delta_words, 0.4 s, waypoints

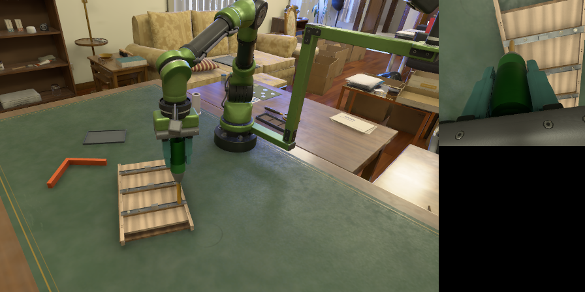R -81 388 552, 1 100 -1, -95 0 -31, 38. Camera 1331, 3 53 85, 100 -5 0

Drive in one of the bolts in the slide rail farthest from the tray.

R down 5 tipaway 0 close 10
